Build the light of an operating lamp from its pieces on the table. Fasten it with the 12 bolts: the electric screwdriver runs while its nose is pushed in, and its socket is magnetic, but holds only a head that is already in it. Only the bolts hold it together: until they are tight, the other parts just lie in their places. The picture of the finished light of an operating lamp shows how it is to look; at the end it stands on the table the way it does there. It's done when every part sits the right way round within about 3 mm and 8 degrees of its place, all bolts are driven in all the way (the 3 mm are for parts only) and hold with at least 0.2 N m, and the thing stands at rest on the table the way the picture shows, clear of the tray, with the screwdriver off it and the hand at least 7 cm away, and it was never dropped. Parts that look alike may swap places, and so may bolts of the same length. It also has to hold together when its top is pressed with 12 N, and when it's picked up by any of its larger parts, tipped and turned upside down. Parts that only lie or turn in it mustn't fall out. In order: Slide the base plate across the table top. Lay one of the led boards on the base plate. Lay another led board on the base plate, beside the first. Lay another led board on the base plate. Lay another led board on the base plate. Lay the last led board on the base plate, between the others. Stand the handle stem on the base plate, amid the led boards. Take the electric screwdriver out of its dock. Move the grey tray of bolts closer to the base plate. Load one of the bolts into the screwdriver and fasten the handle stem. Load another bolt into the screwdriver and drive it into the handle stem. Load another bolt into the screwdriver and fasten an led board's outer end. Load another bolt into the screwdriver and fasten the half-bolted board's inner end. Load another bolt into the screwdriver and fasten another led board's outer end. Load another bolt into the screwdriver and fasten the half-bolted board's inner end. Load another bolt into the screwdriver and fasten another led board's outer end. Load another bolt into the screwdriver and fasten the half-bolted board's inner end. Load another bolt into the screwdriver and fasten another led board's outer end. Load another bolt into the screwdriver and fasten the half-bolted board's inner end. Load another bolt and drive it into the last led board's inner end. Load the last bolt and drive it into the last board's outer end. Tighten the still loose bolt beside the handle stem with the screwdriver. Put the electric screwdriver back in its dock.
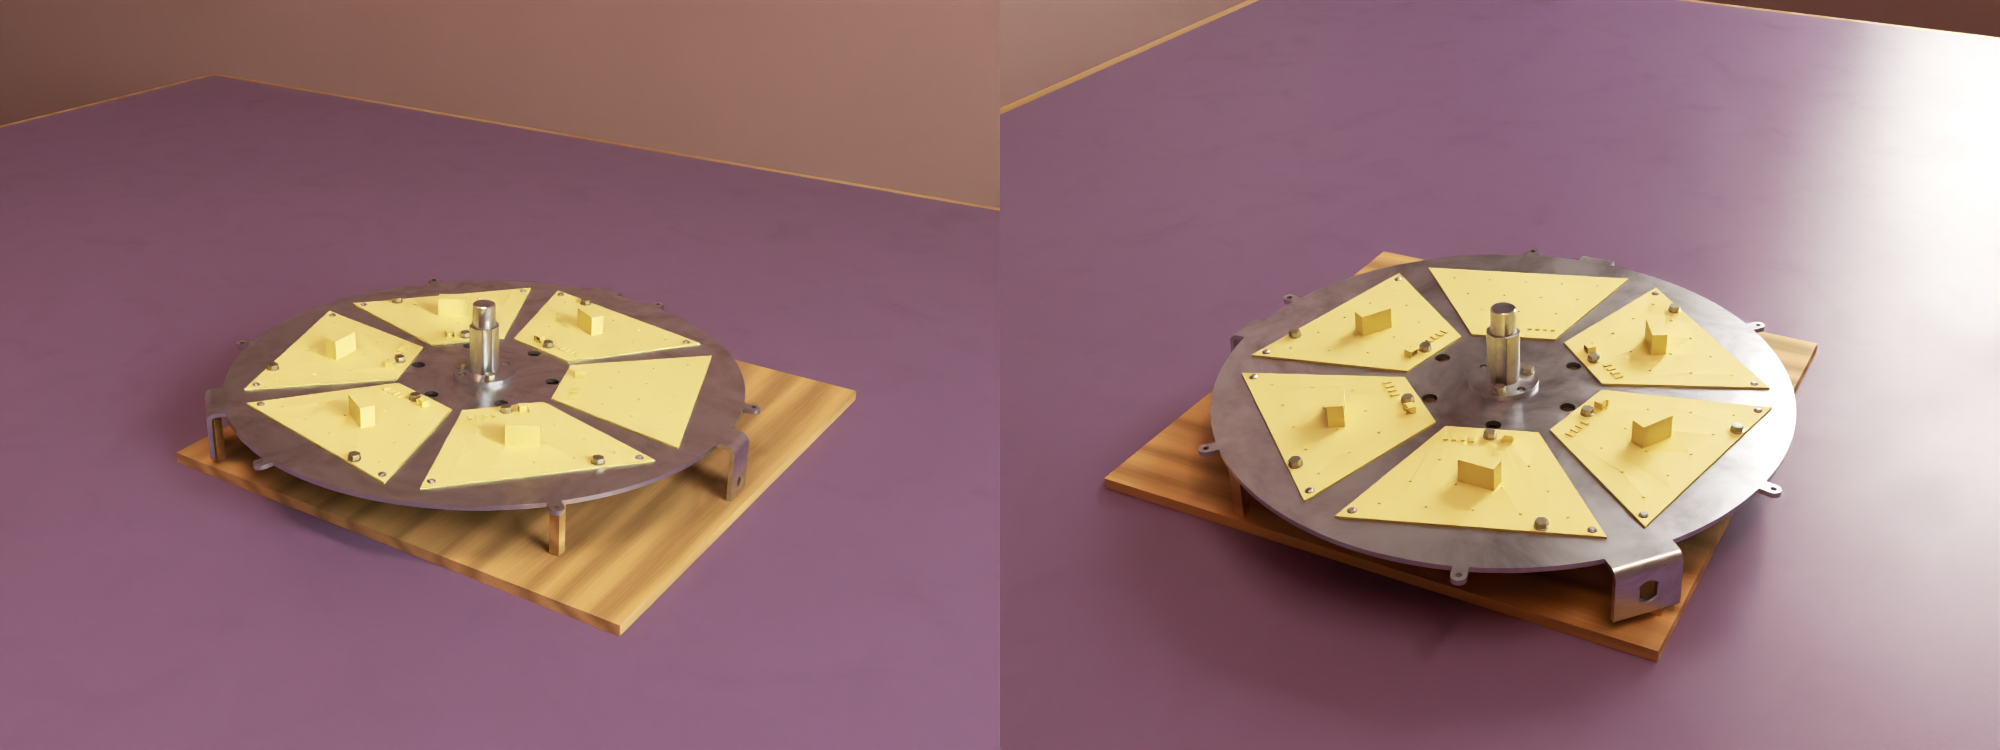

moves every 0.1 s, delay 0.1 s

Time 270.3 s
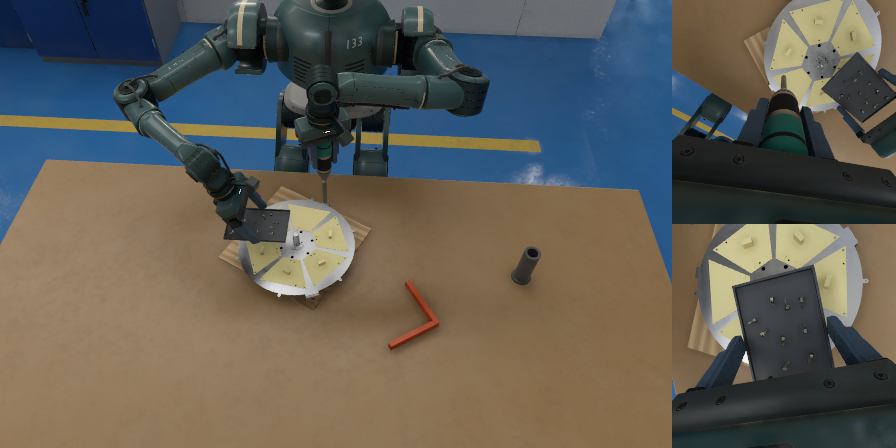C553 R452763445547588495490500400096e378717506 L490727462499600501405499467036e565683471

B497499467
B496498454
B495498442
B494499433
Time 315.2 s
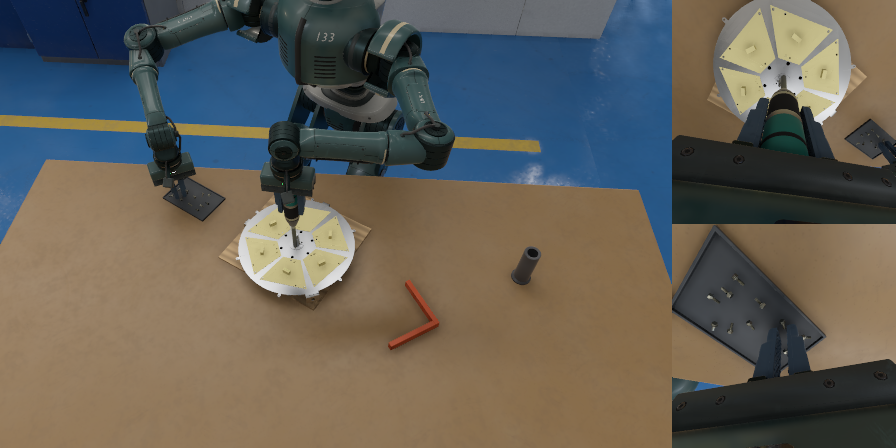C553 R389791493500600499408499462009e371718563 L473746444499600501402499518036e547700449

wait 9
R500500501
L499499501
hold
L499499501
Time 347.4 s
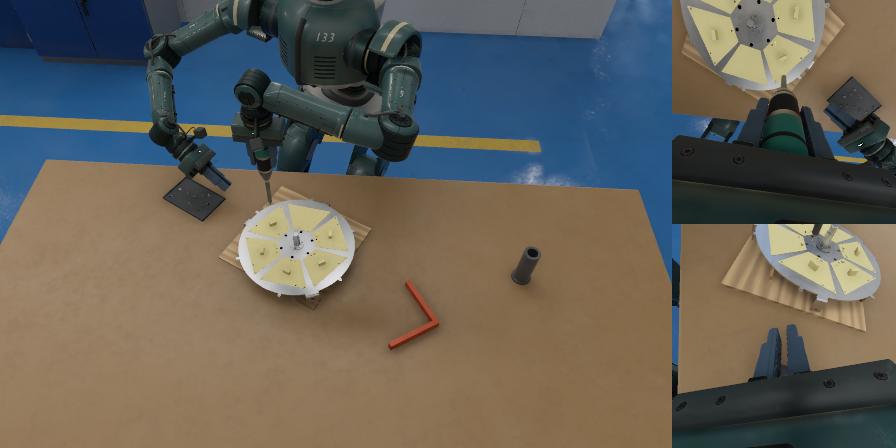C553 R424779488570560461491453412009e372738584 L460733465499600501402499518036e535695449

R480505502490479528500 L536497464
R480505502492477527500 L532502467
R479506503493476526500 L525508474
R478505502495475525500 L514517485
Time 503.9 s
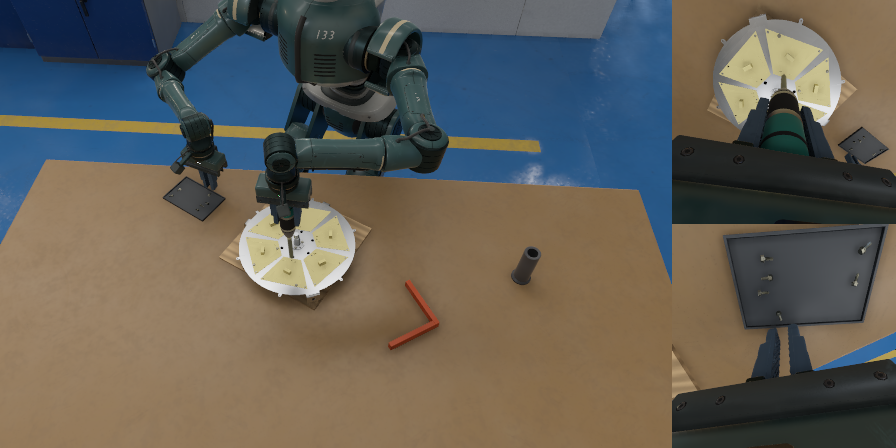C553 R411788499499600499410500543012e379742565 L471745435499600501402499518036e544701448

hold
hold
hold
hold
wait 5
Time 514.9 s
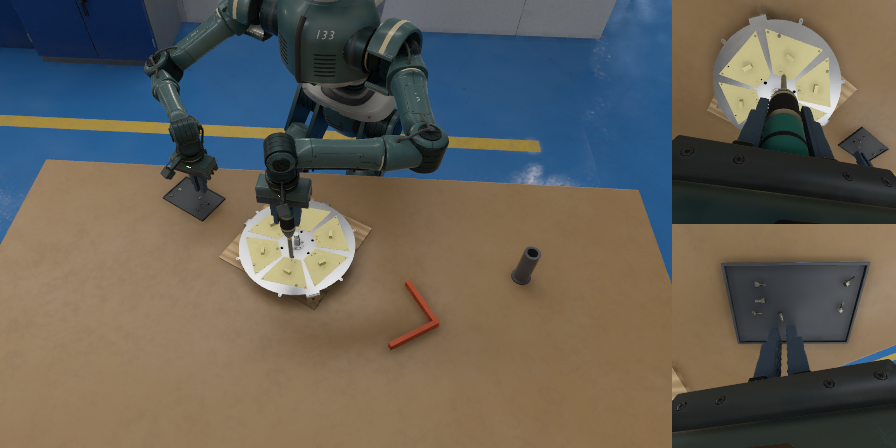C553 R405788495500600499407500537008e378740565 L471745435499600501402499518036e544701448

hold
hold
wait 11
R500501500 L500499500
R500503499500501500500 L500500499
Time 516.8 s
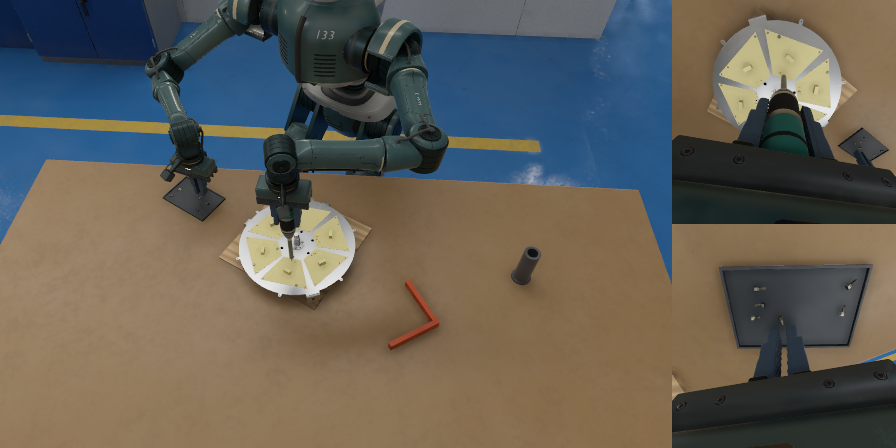C553 R405790495500600499408500538008e379740564 L471745434499600501402499518036e544702448

R500504499 L501502500
R500504500 L501502500
R500504501 L500502501
R500503501 L500502500
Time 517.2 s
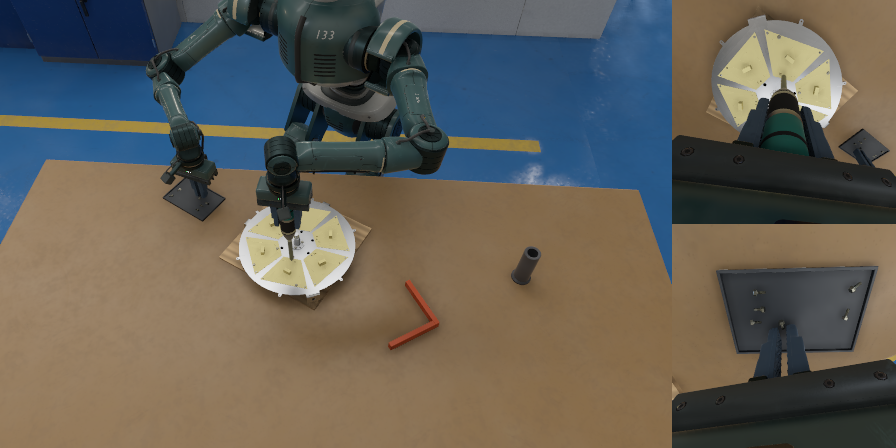C553 R405792494500600499408500539008e379741564 L471747434499600501402498518036e545702448

L500502500500500499500
R500500500 L500502500
L501502500
L500499500
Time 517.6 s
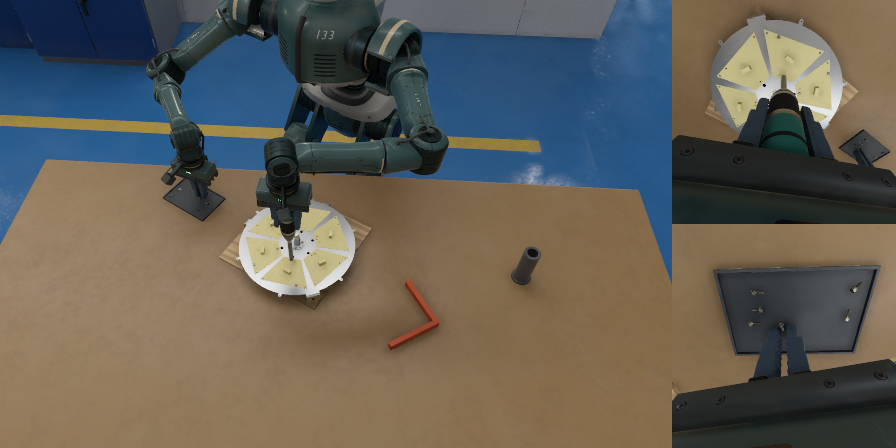C553 R405793495500600499408500539008e379741564 L471747434499600501402499518036e544702448

hold
hold
hold
L501499500
hold
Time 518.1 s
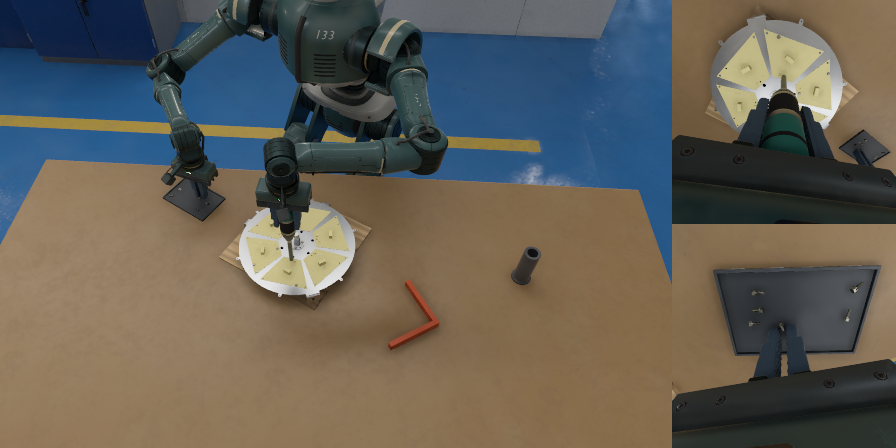C553 R405793495500600499408500539008e379741564 L471747434499600501402499518036e544702448

hold
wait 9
L501500501
R500501500 L501501501
L501503500
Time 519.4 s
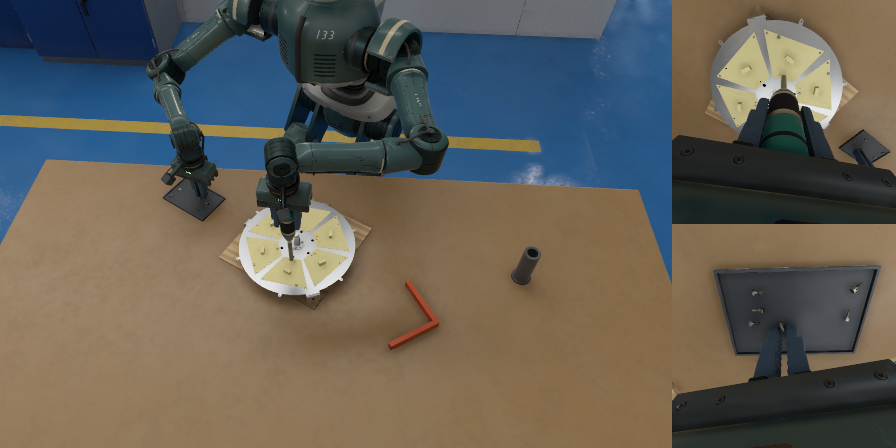C553 R405793494500600499408500539008e379741564 L471747435499600501402499518036e545702448

R500502500500500500492 L501505500
L500505500
hold
L500505500
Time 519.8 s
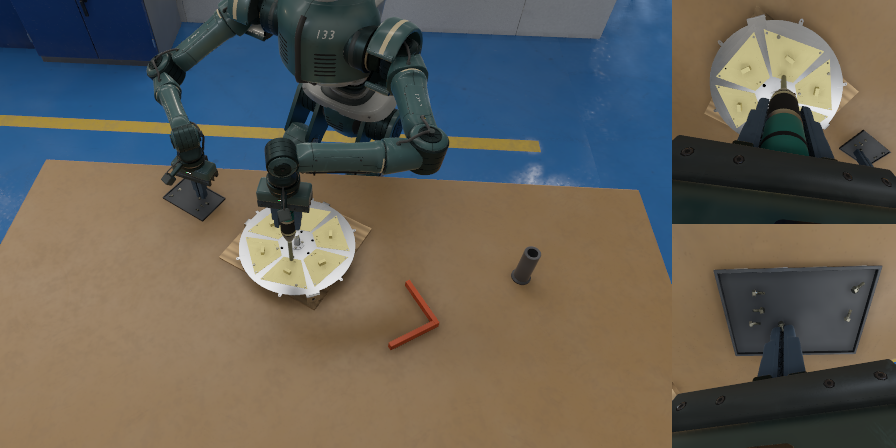C553 R405793494500600499408500539002e379741564 L471748434499600501402498518036e544703448

hold
L501505500
L501506500
hold
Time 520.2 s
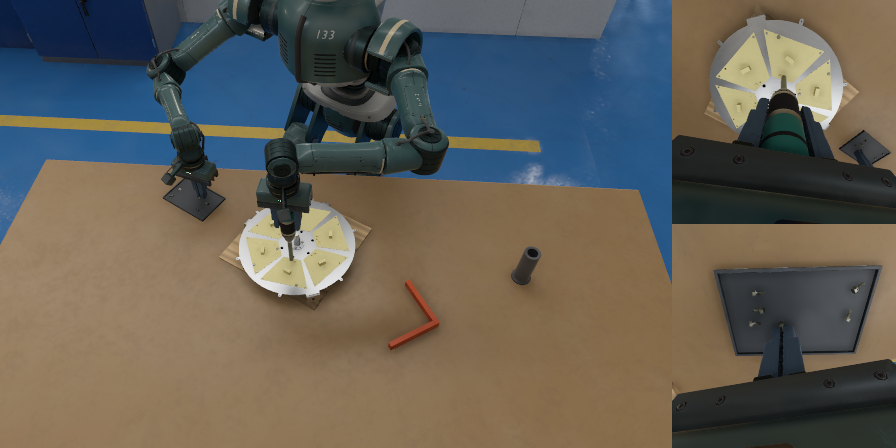C553 R405793494500600499408500539002e379741564 L471748435499600501402498518036e544703448

R499501500 L500506500
R499496500
R500491500500499500500
R503485499498497497500
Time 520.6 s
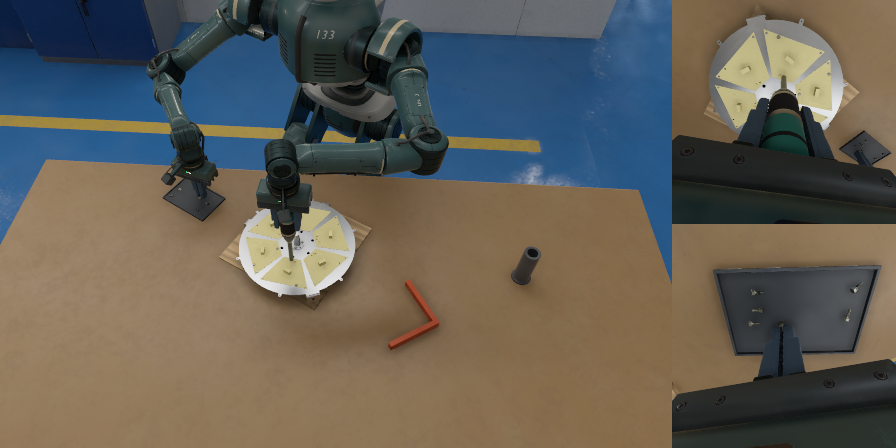C553 R405792495500600499408500539002e379741564 L471749434499600501402499518036e544703448

R506483498496493494500
R512487496493486489500 L501505500
R518492495489479485500
R521495495485476483500
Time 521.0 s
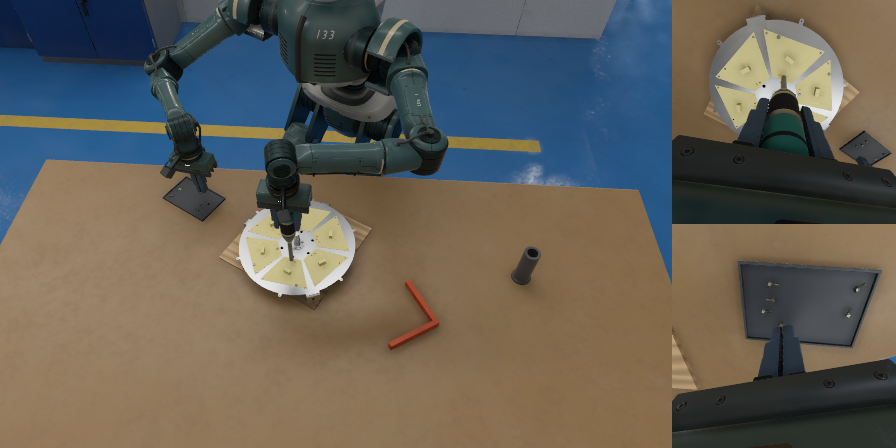C553 R408786493512599492404514524002e377740568 L471749434499600501402499518036e544703448

R521495495483477483500
R521495495481477484500
R521494495479478485500
R520493495478479486500
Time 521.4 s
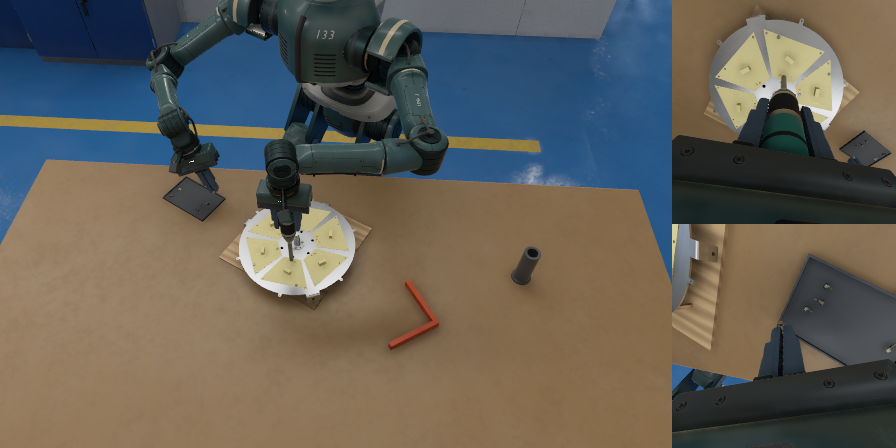C553 R418784491540588476409537483002e377744577 L471749434499600501402499518036e544703448

R520493495477480487500
R519493495475481488500
R519492496473483488500
R519492496472484489500
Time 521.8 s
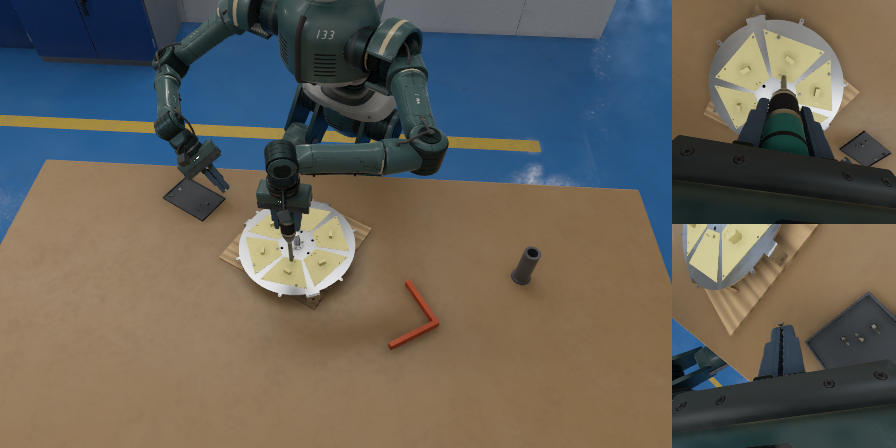C553 R426781488564568463426539445002e380750583 L471749434499600501402499518036e544703448

R519492495471486490500
R519491495470488491500
R518491497470490491500
R514492497474493493500
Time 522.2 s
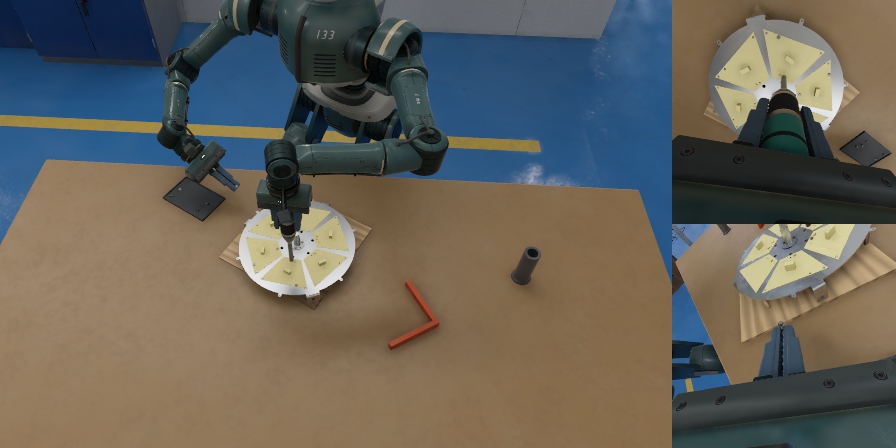C553 R435777486580539454444519419002e387759587 L471749434499600501402499518036e544703448

R511494497481495495500
R506497498489497498500
R502500500496499499500
hold
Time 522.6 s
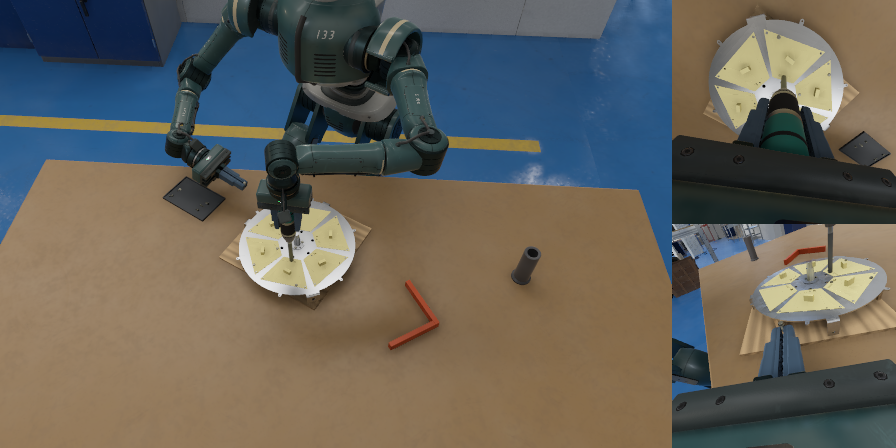C553 R438775485585523452450501413002e392763588 L471749434499600501402498517036e544703448

hold
hold
hold
R500500499
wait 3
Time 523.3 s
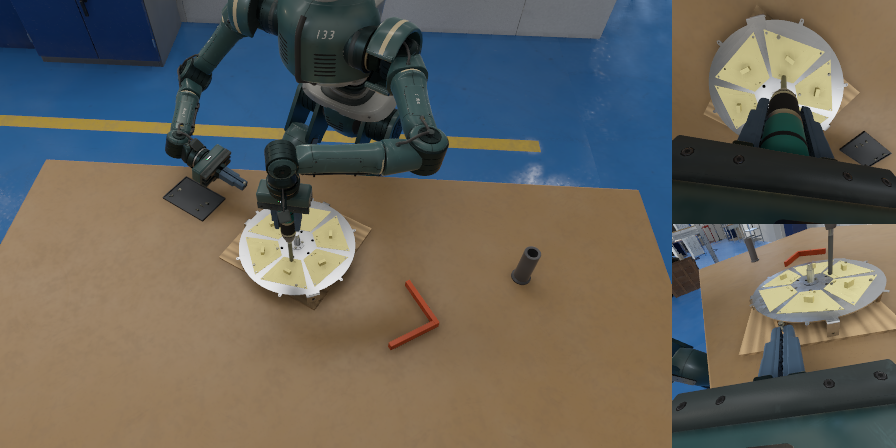C553 R438775485585523452450502413002e392763588 L471749434499600501402499518036e544703448

hold
L501487500
L501465500
L501463501
L499478501
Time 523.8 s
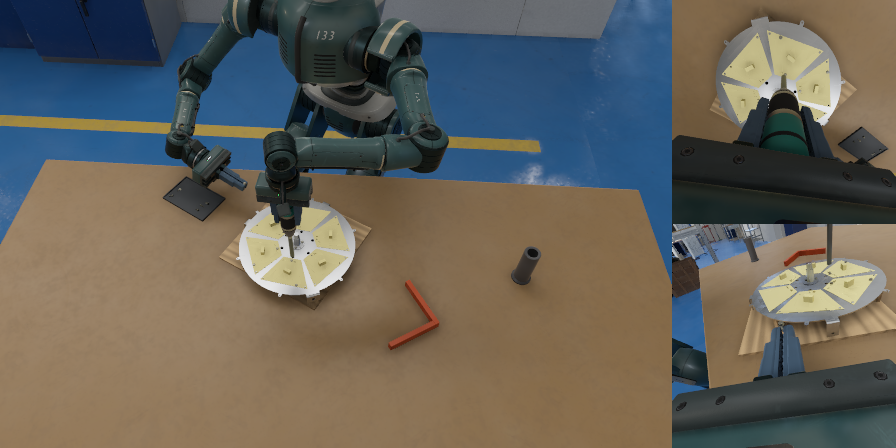C553 R438775485585523452450502413002e392763588 L471739435499600501402499518036e543699448

L497493505
L493495511
L486493524
L479492536
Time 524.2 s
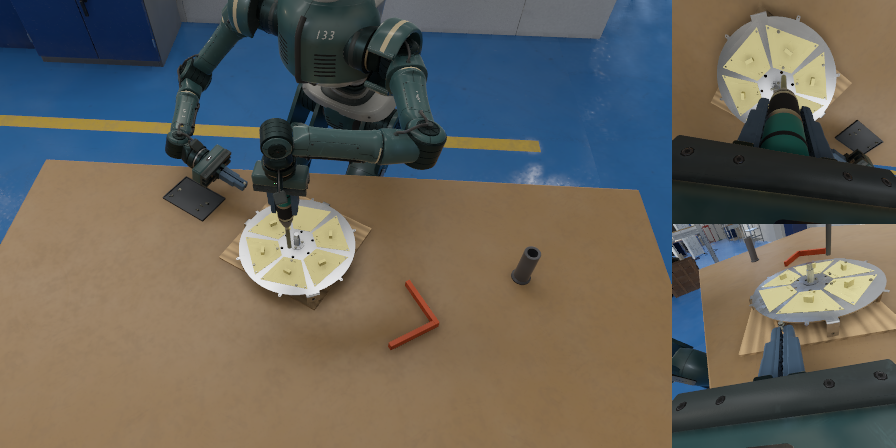C553 R438775485585523452450502413002e392763588 L468736440499600501402499518036e541698448

L476492543
L475493546
L475493547e474484503
L474493548
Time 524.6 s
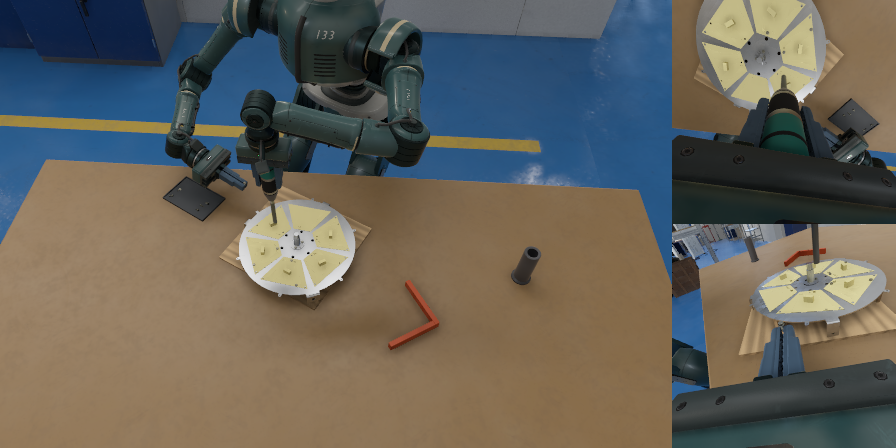C553 R438775485585523452450502413002e392763588 L457734459500600501402499518036e531694449

L474492547500500500500e468484507
L473492546
L475494541
L479498536
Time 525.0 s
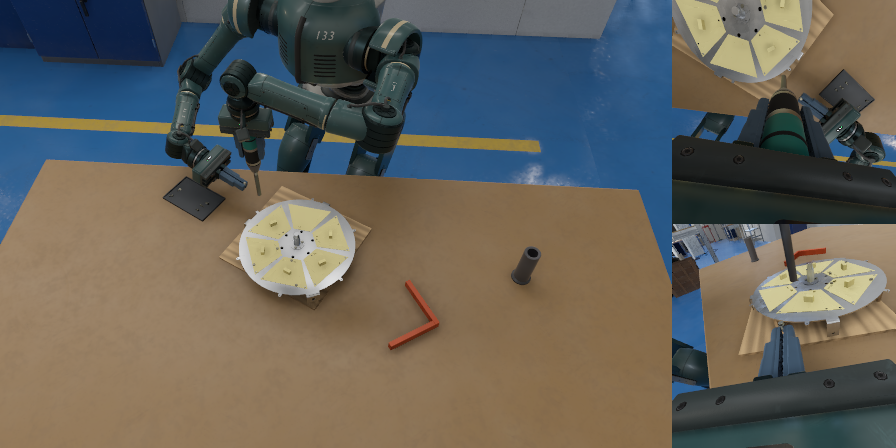C553 R438775485585523452450502413002e392763588 L446731478500600500402500518036e516689452

L486502524
L493503513
L498502504
L500501501
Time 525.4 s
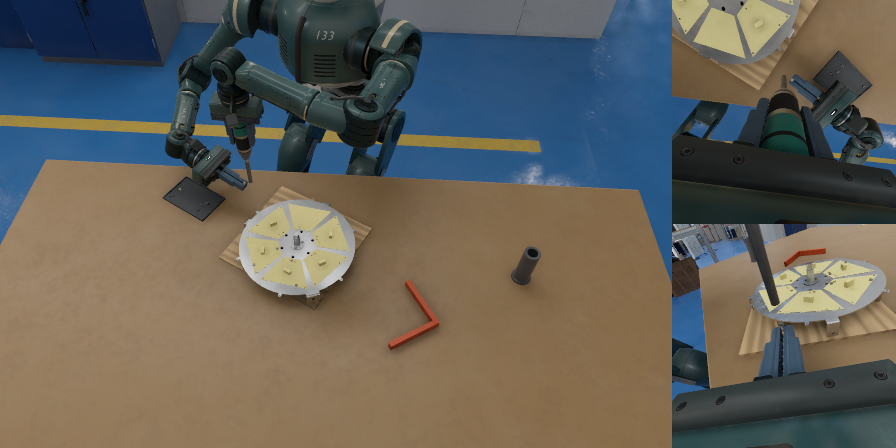C553 R438775485585523452450502413002e392763588 L442732485500600501402499518036e511689454

hold
hold
hold
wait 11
L494501502
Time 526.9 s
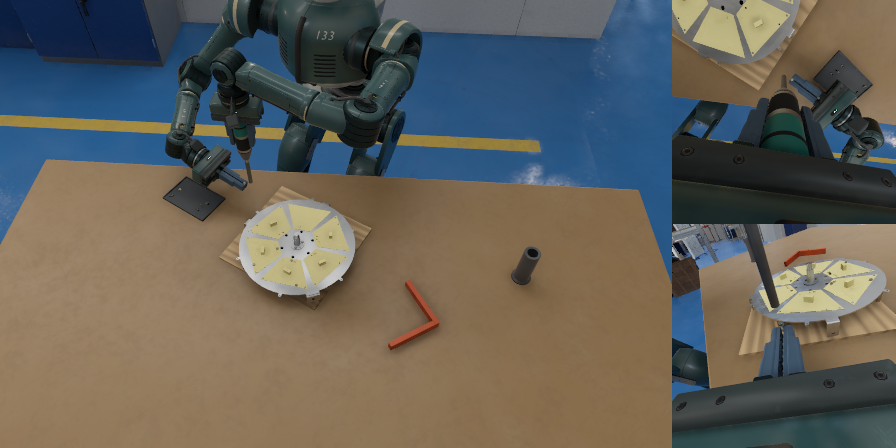C553 R438775485585523452450502413002e392763588 L442733485500600501402499518036e511689454

L488503505
L488504506
L492503504
L496501502
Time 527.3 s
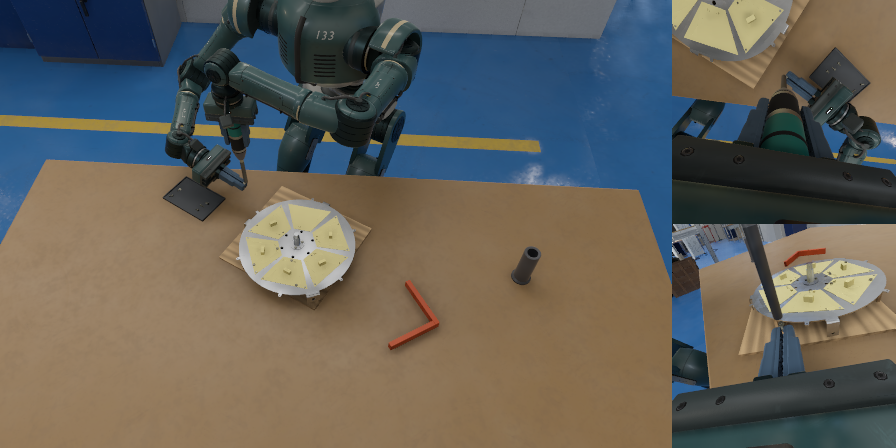C553 R438775485585523452450502413002e392763588 L438734487500600501402500518036e507690456

hold
L500499500
hold
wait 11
L501500500500497500500
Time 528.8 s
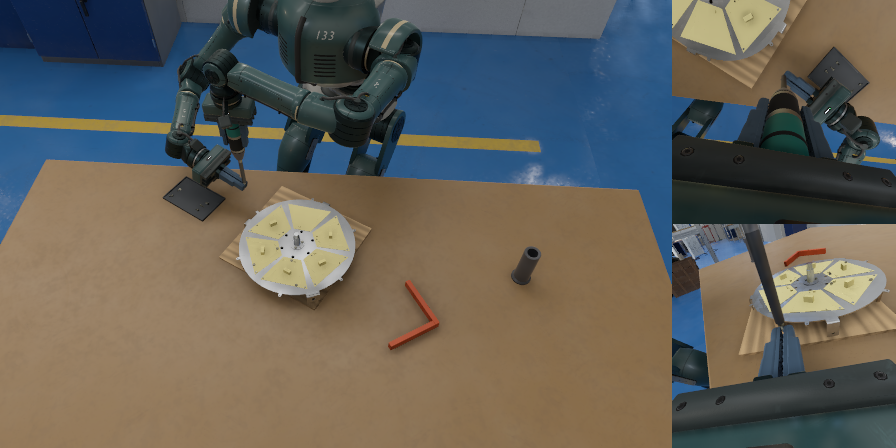C553 R438775485585523452450502413002e392763588 L438735487500600501402499518036e506690456

L501501500500490500500
L501501500500483500500
R500499500 L500500501500480500500
L499500501500480499500
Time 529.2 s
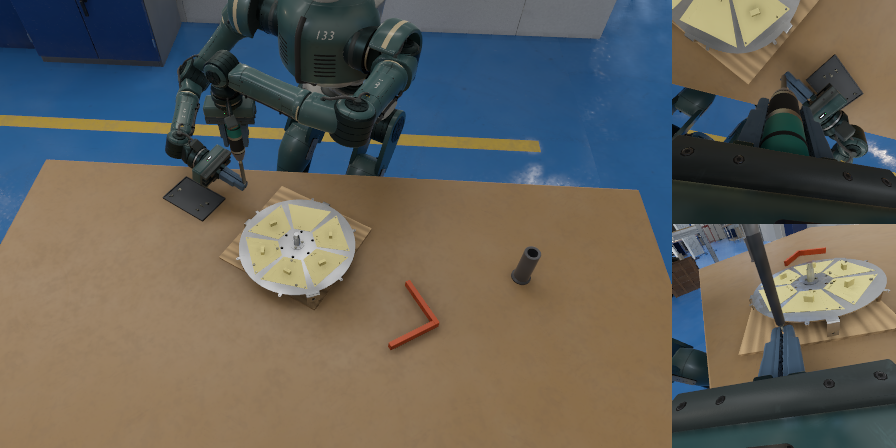C553 R438775485585523452450502413002e392763588 L438735487499600501400499496036e507690456

L499500500500481499500
L499501499500481500500
L501500499500480500500
L501500499500480500500
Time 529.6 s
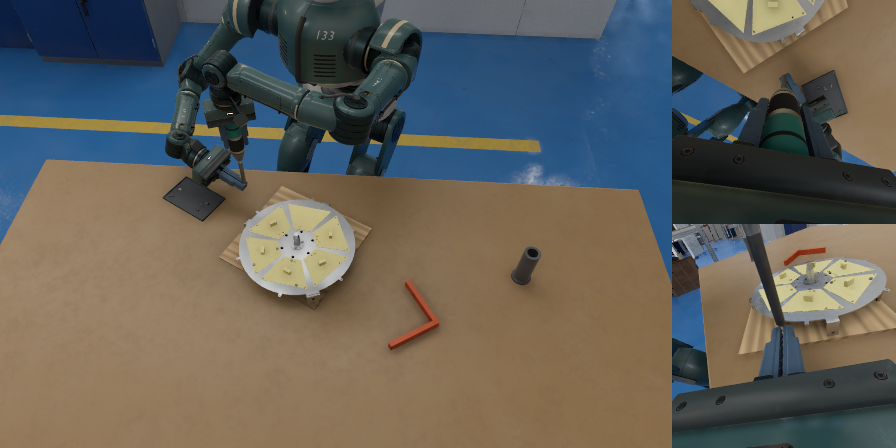C553 R438775485585524452450502413001e392763588 L437735487500600501405500468036e506689456

L502500500500481500500
L501500501499487500500
L500500502499502500500
L499500501500514500500
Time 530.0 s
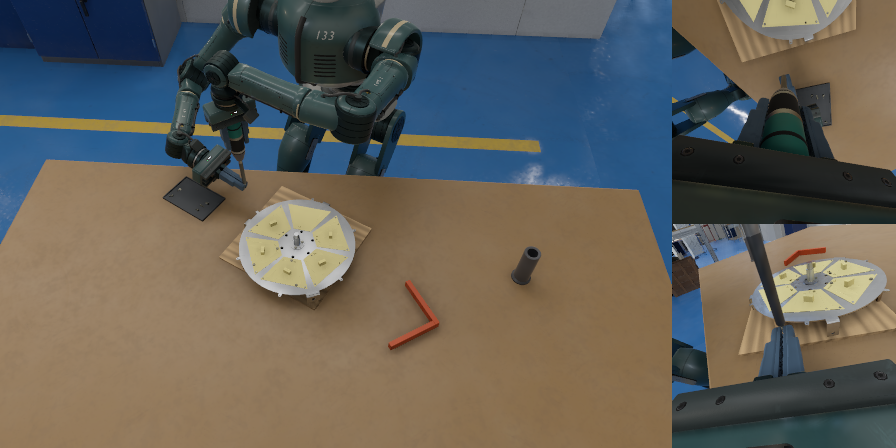C553 R438775485585523452450502413001e392763588 L437735487499600500411499454036e507688456

L500500500500519500500
L500499500500520500500
L500499500500520500500
L500500500500520500500
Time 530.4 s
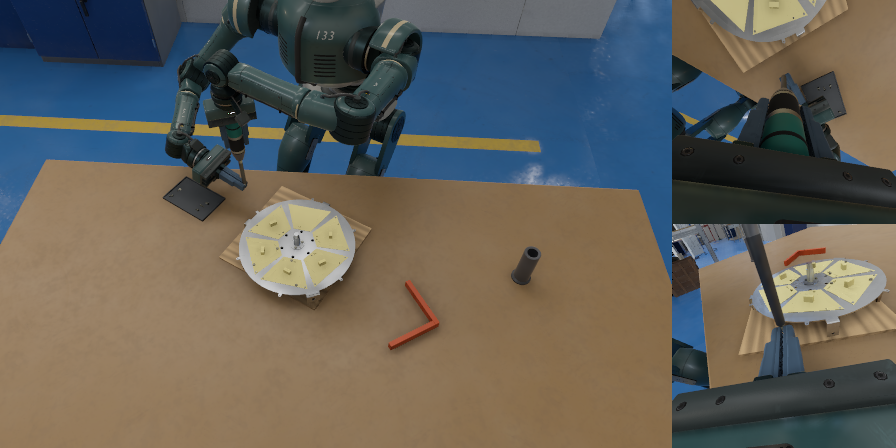C553 R438775485585523452450502413001e392763588 L437735487499600500402499481036e507689456

L500500500500520500500
L500500500500519500500
L500499500500519500500
L500500500500520500500
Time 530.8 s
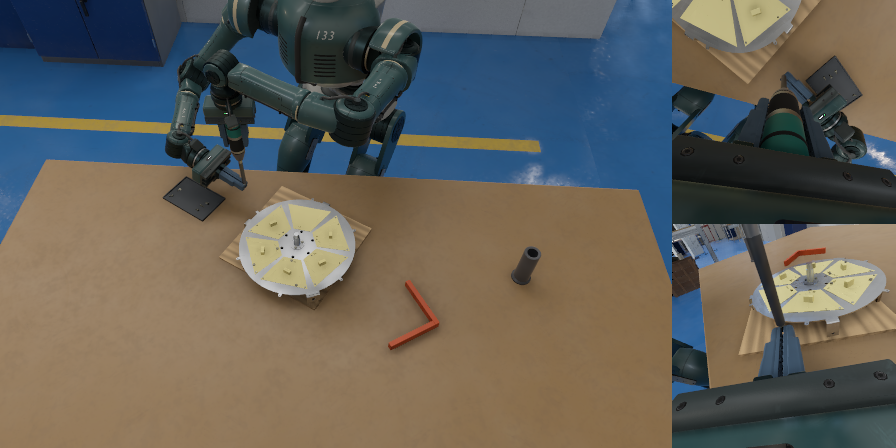C553 R438775485585523452450502413002e392763588 L438735487499600500400499510036e506690456

L500500500500520500500
L500499500500519500500
L500499500500519500500
L500499500500520500500
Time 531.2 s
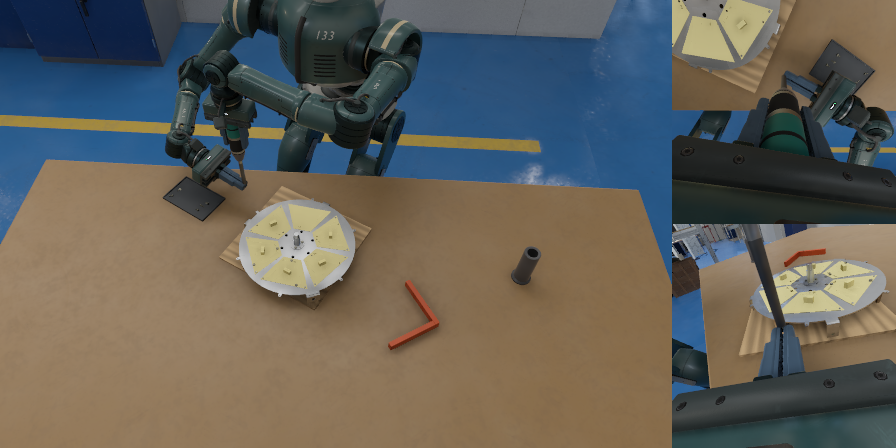C553 R438775485585523452450502413002e392763588 L438736487499600501408499538036e506691456

L500500500500520500500
L500500500500519500500
L500500501500519500500
L500500500500515500500
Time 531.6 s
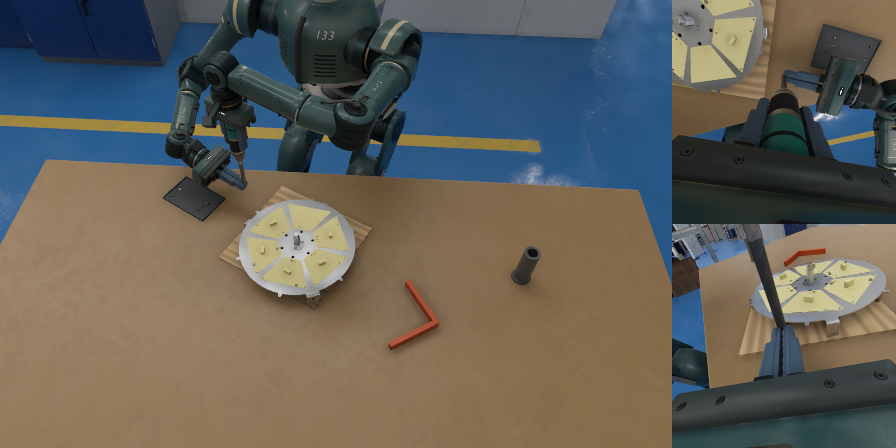C553 R438775485585523452450502413001e392763588 L439736487500600501423499563036e506692455

L500500500500505500500
L500500500500497500500
hold
hold
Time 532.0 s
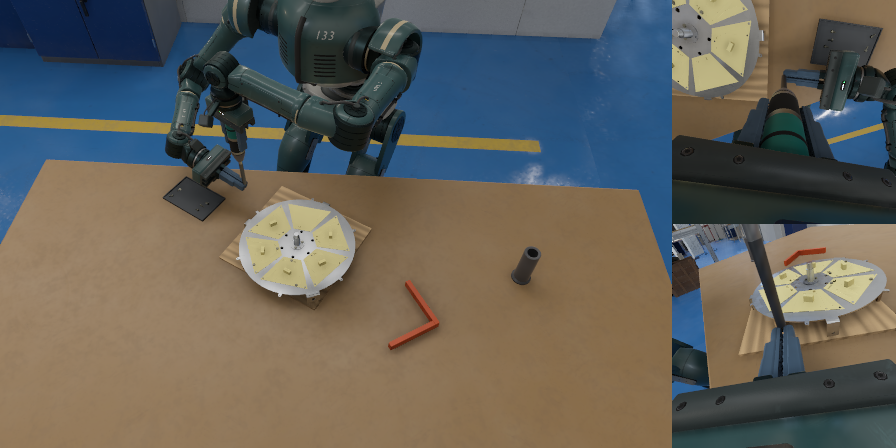C553 R438775485585523452450502413002e392763588 L439736487500600501424499565036e506692455

L500500500500499500500
hold
hold
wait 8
R500499501500500499509
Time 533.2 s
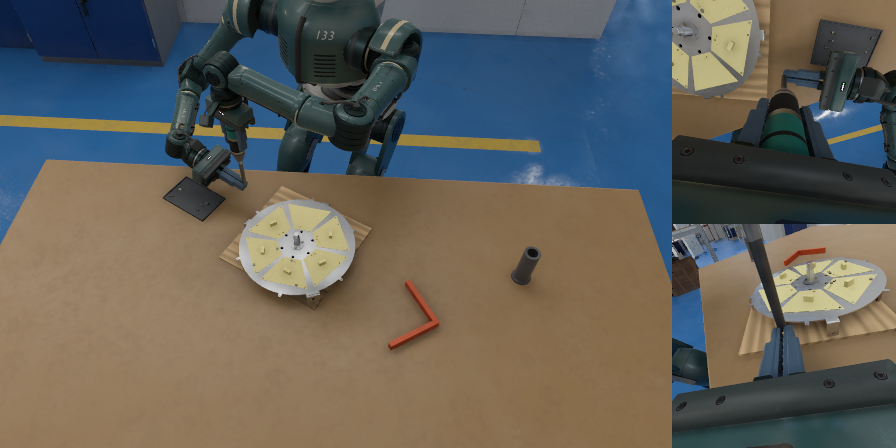C553 R438775485585523452450502413002e392763588 L439736487500600501424499565036e506692455

R500500501
R501501501
R501501500
L500499500
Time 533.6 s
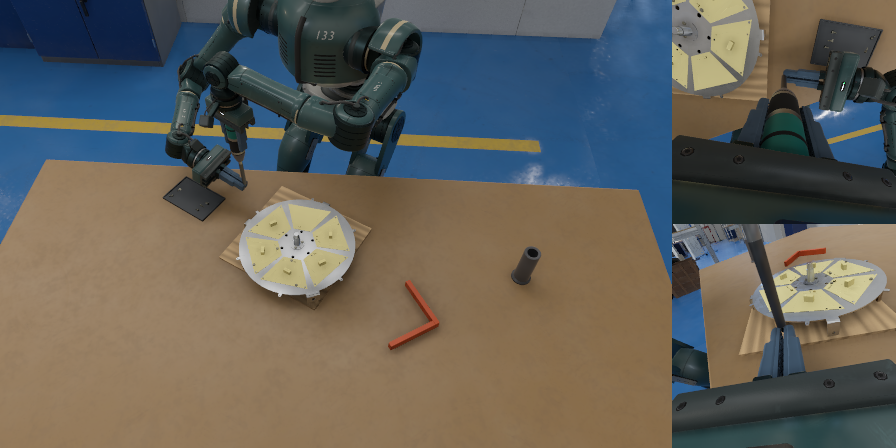C553 R439775485585523452450502413002e392763588 L439736487500600501424499565036e506692455

R500502500 L500499500499500500500
R500502500500500500509
R500503501 L500498500
R500504501500500501500
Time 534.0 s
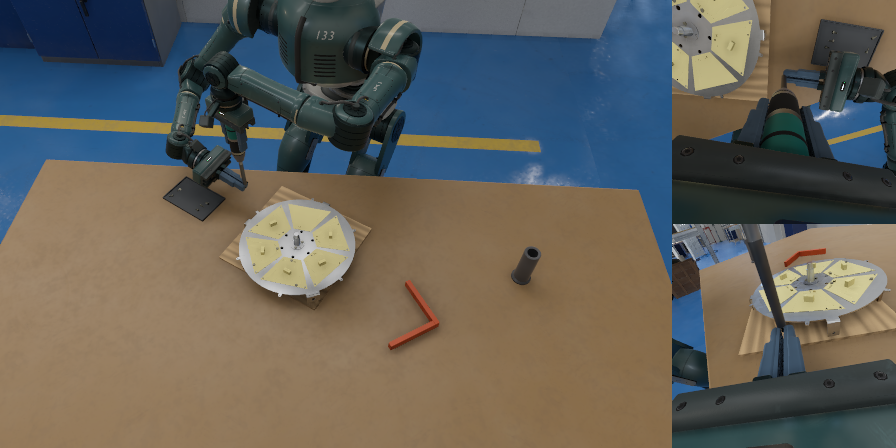C553 R439775485585522452450502413002e392763588 L439737487500600501424500565036e506692455

hold
hold
hold
hold
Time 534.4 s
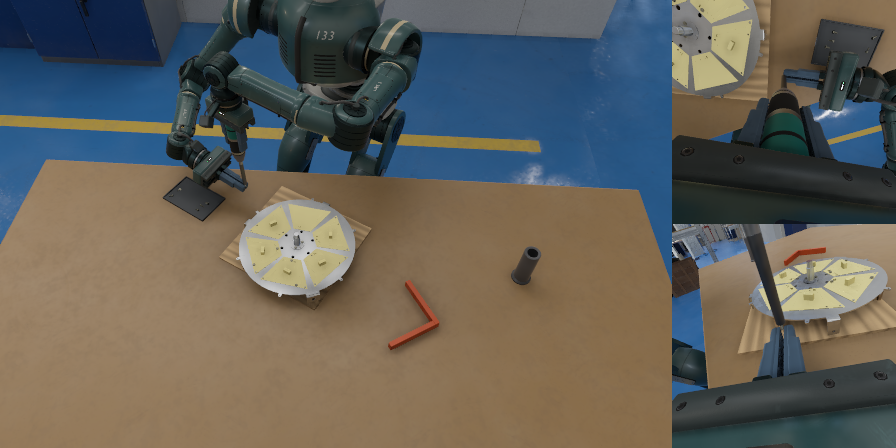C553 R439776485585523452450502413003e392763588 L439736487500600501424500565036e506692455

hold
hold
hold
hold
hold
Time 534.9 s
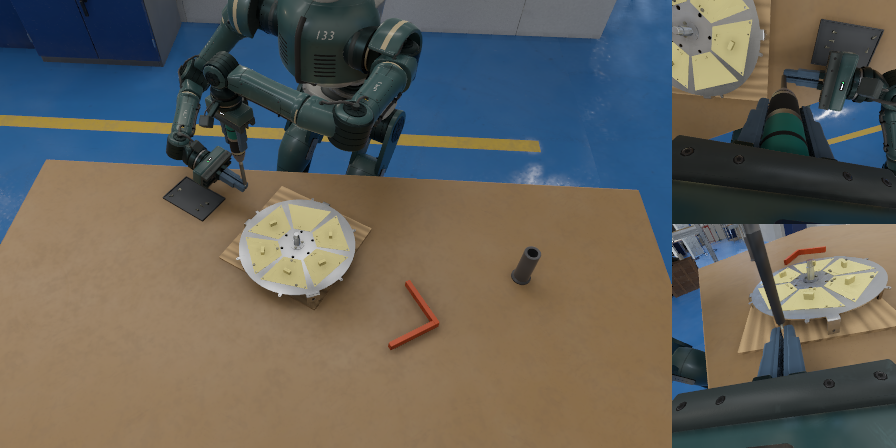C553 R439776485585523452450502413003e392763588 L439736487500600501424500565036e506692456

hold
hold
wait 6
R500501500500500500514
R500501500500500500507
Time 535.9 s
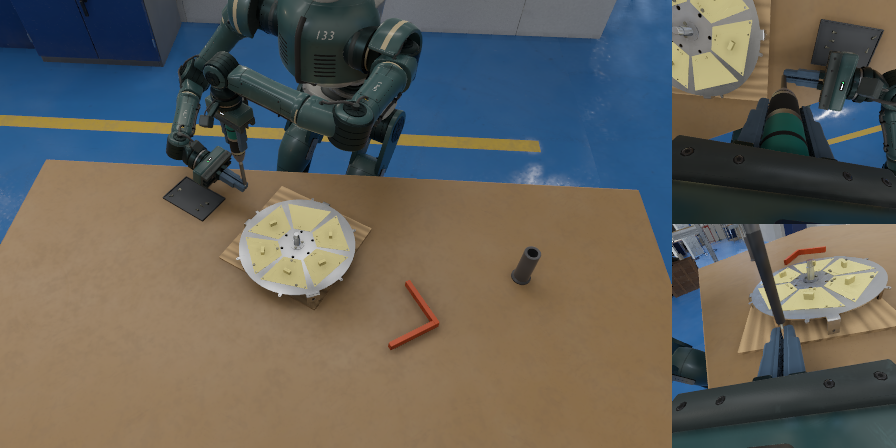C553 R439776485585523452450502413003e392763588 L439736487500600501424500565036e506692456

hold
hold
R500499500
R498499501 L500497500
R495499502500500501505 L502495499
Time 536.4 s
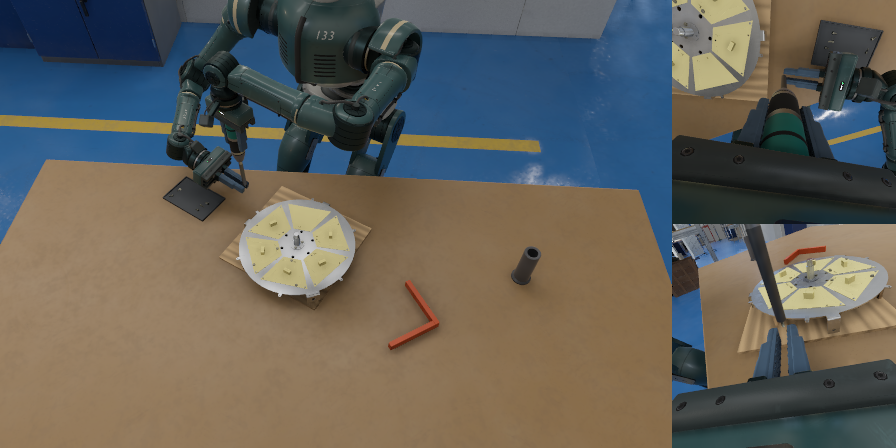C553 R439777485585523452450502413009e392763588 L439736487500600500424500565036e506692456

R491499503501499504500 L506494495500499500500
R488500503502499508500 L513495489500497500500
R485504502504499515500 L523498480500494500500
R483507501506498520500 L531501473500492500500
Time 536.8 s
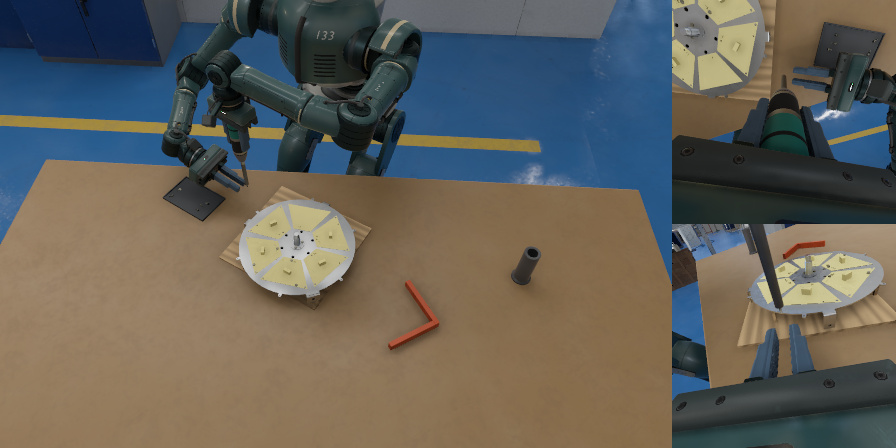C553 R434777486583531453451500413014e388759588 L442734484500600500422500562036e512692453

R482508499507497524500 L535503470500492500500
R482509498507496525500 L536503470500492500500
R481508499508496525500 L536502468500491500500
R480507499508496525500 L537502467500491499500
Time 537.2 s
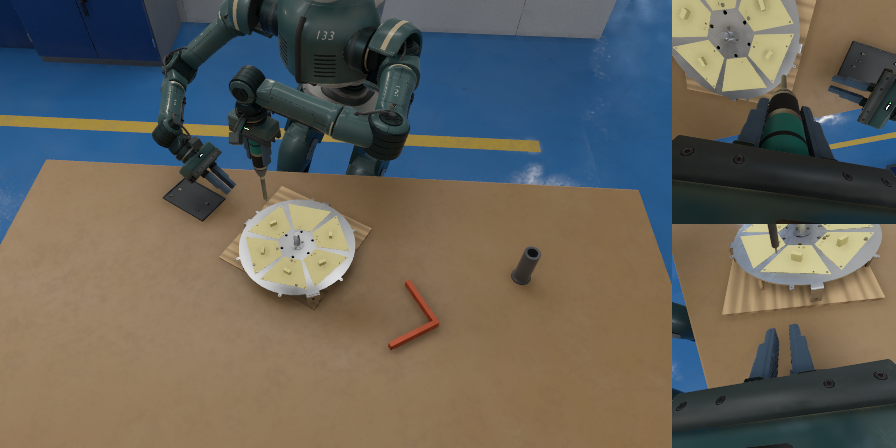C553 R426780486568562462457492410014e381750582 L457736471499600500415499552036e531694449

R480507499509495525500 L538503468500491499500
R481506500509494524500 L539503469500491500500
R480505500509494524500 L539503468500491500500
R480505500510494524500 L538503468500491500500
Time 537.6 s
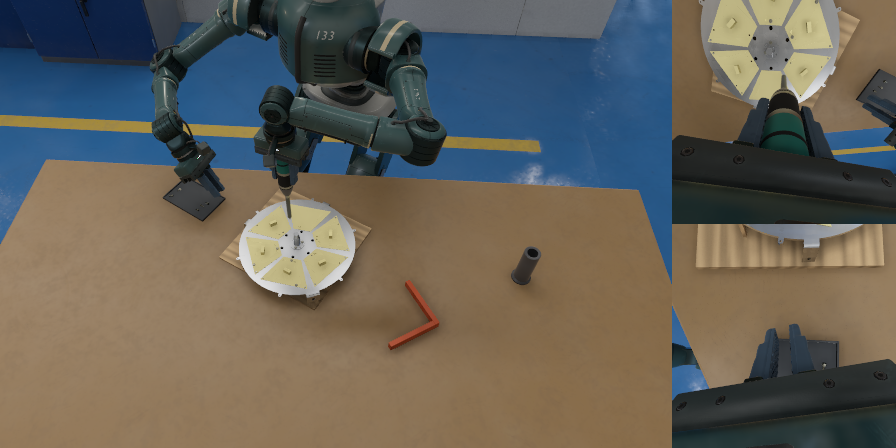C553 R417783486543587476467490406014e378743572 L473738457499600501408499540036e549697449

R480505500511494524500 L538502468500491500500
R480506500511494523500 L538501469500491500500
R482507500509494520500 L538502469500491499500
R485508500507496515500 L535504470500492499500
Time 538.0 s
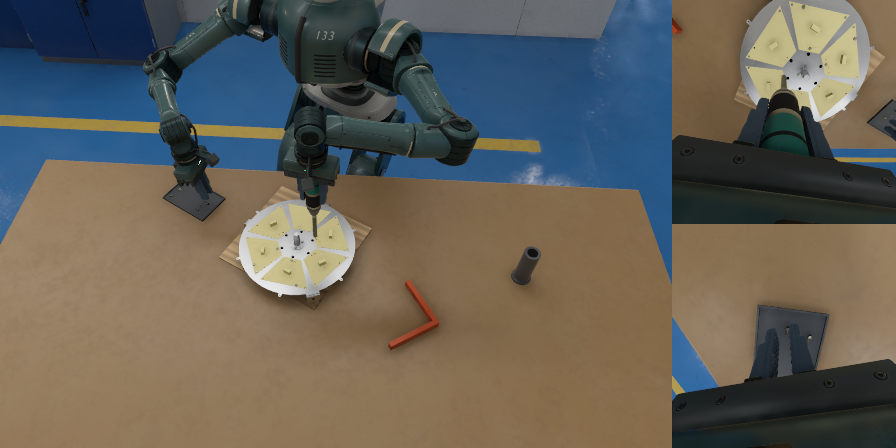C553 R409786486512599493478496403014e379737560 L489739443499600501404499527036e564700453

R490508501505498509500 L529508474500493500500
R495506501503499505500 L520511482500495500500
R499504501501499502500 L510511491
R500501500 L503508496
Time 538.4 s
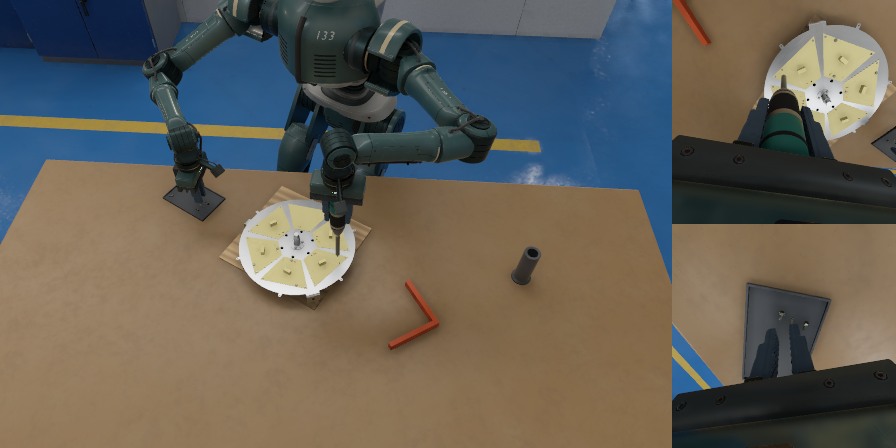C553 R405788486500600500481500402014e380736558 L500743433500600501402499519036e571702456

hold
hold
hold
hold
hold
